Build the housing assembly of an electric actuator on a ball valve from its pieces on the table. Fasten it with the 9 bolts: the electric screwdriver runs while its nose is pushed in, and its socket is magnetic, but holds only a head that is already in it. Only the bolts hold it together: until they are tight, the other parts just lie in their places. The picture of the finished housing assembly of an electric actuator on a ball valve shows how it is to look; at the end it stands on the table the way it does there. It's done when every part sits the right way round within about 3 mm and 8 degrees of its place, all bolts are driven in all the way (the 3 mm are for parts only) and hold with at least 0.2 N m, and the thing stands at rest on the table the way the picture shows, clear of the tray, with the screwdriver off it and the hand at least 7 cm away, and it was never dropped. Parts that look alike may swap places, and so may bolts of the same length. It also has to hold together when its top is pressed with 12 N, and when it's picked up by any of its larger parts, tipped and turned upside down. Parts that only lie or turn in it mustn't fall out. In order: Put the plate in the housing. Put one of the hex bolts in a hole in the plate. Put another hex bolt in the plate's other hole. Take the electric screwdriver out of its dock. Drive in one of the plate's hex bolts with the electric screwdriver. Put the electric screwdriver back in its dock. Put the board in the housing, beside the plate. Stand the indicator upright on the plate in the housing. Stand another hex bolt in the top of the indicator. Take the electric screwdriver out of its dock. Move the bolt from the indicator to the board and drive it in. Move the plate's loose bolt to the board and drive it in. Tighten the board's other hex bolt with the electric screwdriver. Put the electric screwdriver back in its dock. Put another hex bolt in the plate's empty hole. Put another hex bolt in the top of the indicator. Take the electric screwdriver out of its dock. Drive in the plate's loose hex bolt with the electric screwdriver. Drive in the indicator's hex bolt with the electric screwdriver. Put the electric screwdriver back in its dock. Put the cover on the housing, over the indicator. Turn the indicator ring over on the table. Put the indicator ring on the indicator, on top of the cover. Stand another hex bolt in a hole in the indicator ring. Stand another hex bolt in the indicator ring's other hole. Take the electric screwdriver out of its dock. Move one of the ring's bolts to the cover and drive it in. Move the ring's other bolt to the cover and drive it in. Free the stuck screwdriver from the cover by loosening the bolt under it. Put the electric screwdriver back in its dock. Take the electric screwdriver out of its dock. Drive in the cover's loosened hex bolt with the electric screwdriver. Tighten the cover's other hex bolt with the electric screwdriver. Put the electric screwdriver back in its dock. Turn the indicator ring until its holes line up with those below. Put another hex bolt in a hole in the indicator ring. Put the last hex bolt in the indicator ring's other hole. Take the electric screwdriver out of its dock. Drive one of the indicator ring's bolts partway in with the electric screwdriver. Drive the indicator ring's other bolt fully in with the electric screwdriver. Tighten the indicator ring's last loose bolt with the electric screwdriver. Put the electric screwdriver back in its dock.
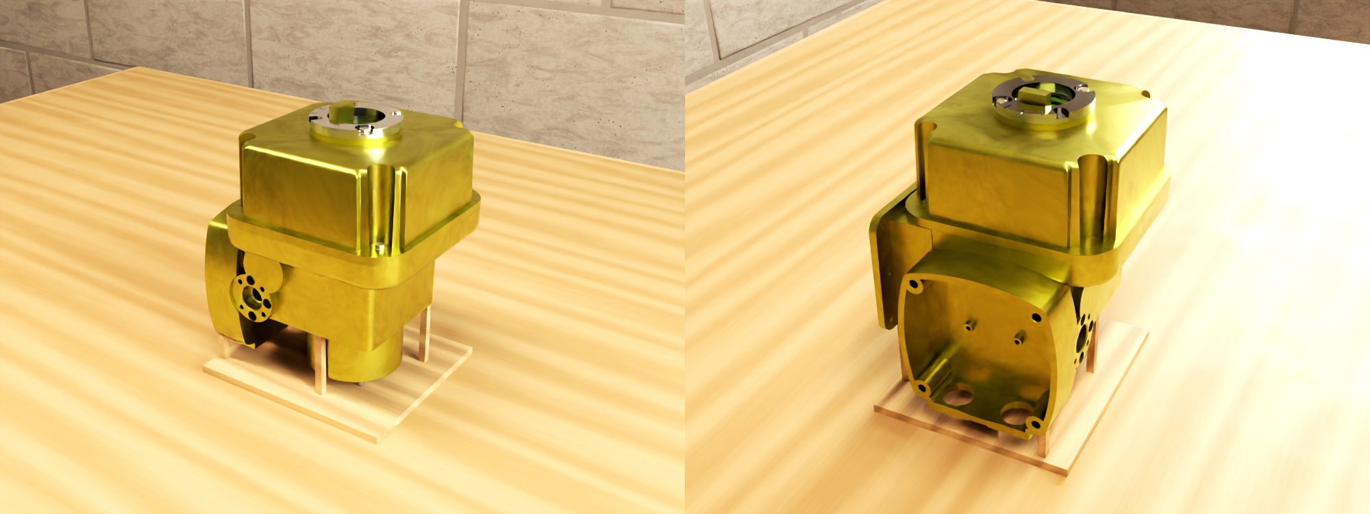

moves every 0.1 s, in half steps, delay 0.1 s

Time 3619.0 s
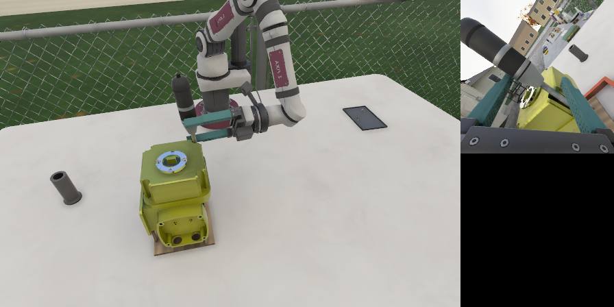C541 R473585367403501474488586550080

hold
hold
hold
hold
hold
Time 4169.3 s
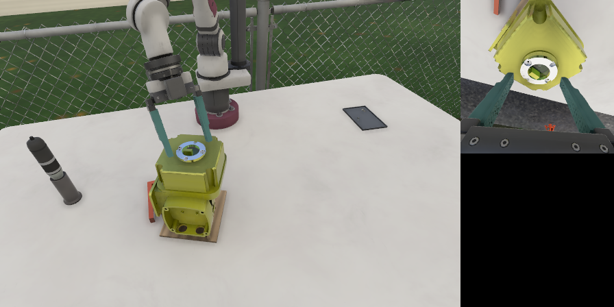C541 R476588355520592467586499550078

R500510500
R502506499
hold
R500500500
R498500501500500500481
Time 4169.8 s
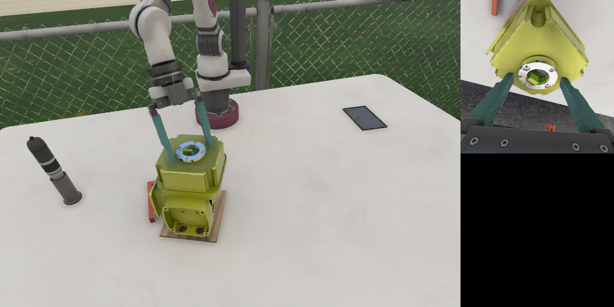C541 R476590355520592467587499550078

hold
R500500500
hold
hold
R500500500500500500495
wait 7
R500498500
R500494500
R498490501
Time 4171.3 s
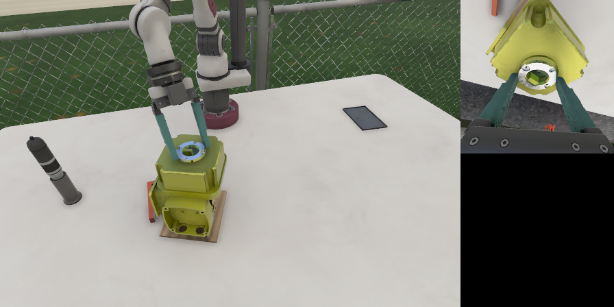C541 R476589355520592467587499550063

R499488503
R501484502500494500500
R500484500500488500500
R500486500500478500500
R501490502500470500500
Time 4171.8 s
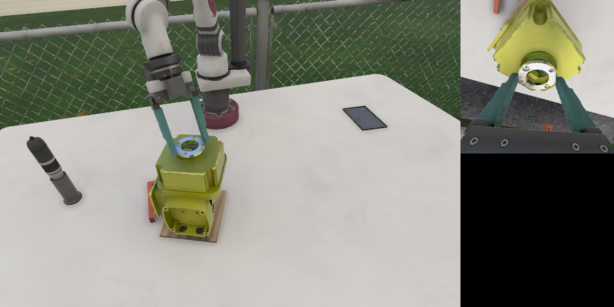C541 R476586356522592468583499555063

R501494502500460500500
R502498504500454500500
R500498504500452500500
R500498504500452500500
R498498505502450499500
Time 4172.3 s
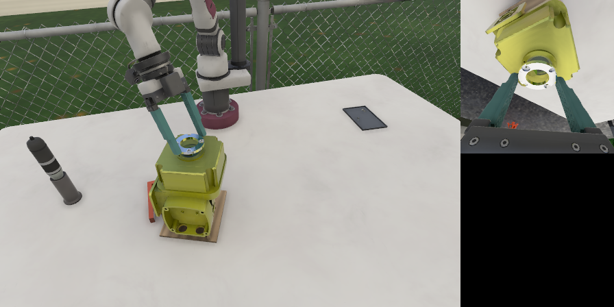C541 R477584357533592478556499583063

R498498505502452499500
R499498503500456500500
R499498503500462500500
R499498503500474500500
R498500501500484500500
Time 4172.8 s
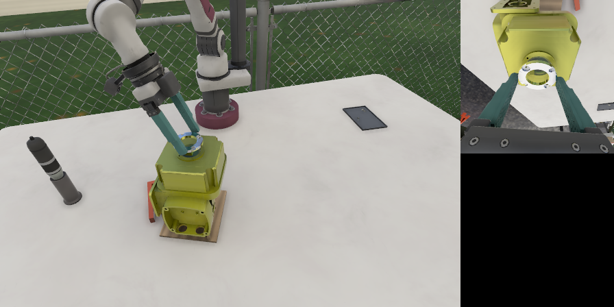C541 R476584358538592493520499598063

R500500500500492500500
hold
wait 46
R500500500
R500502500
R500506500
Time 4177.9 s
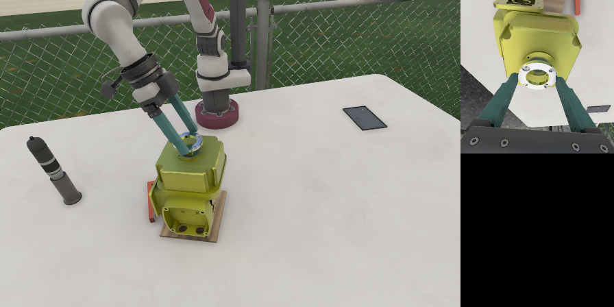C541 R476584358539592495515499599063

R502508499
R502508499502500499500
R502510499
R499510498
R500512500
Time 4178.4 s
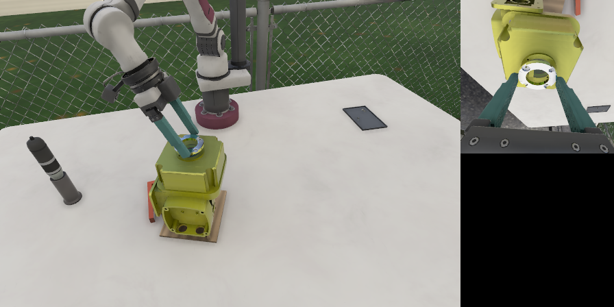C541 R477586358539592496515498599063

R500510500
R500510500
R500510500
R501508502
R499504503
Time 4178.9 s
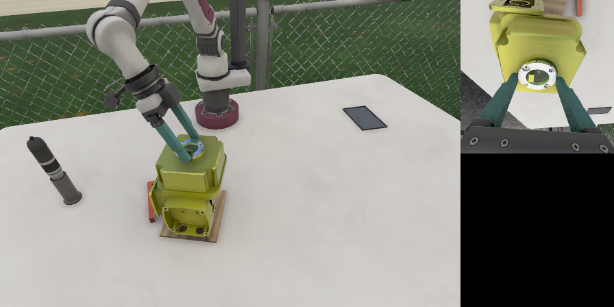C541 R477589358539592496515498599063

R498502501
hold
R500504500
hold
hold
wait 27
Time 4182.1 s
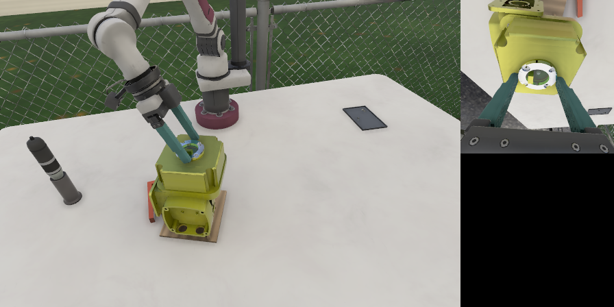C541 R476590358539592495515499599063

hold
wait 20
R500502500
R500500500
hold
R501500502
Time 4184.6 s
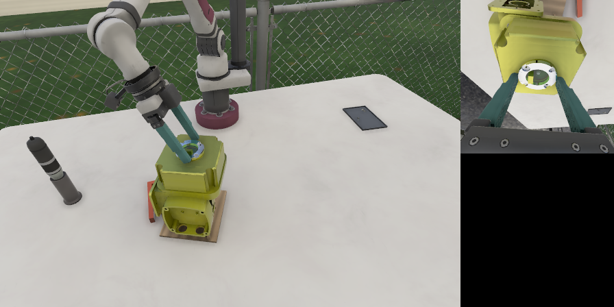C541 R476590358539592496515498599063

hold
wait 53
R500500500500500500514
R500500500500500500509
hold
hold
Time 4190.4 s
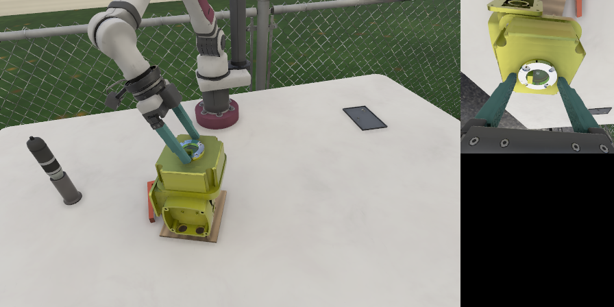C541 R477590358539592496515498599077

hold
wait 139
R498496501
R498490501
R500480500
R506474503502502499460
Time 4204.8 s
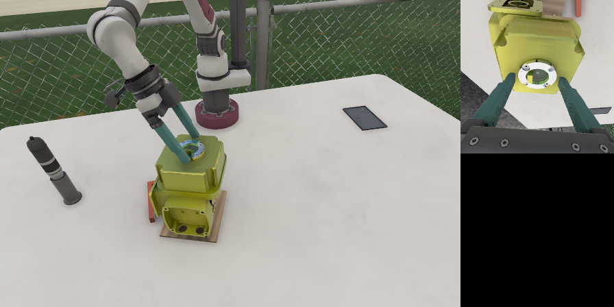C541 R476588358539592496515498599072

R516472512504504500460
R531476524508510502460
R550486537514516504460
R568496550519522506460
R582506560522526506500
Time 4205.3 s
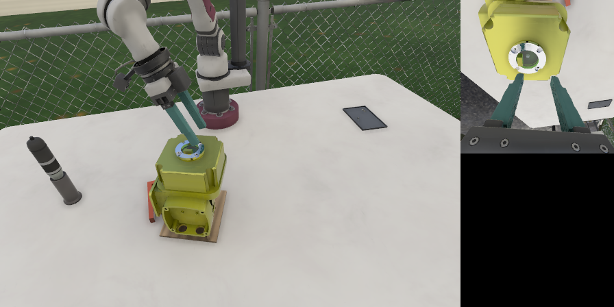C541 R484583364537593499524492597032

R592514564523530508500
R592520561523530508500
R591522560521530509500
R588526562519530510500
R589528563517530511500
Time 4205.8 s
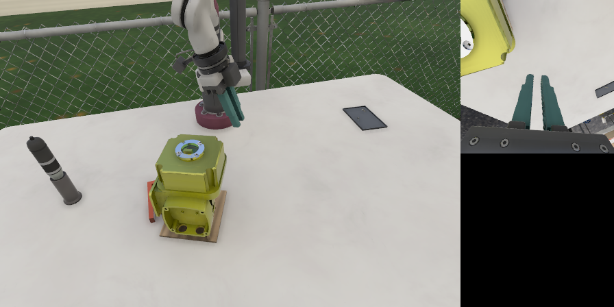C541 R507587380529595508550478584012

R591528562516530512500
R593530563514532513500
R592534564511532512500
R592534564510530510500
R588532562508530511500
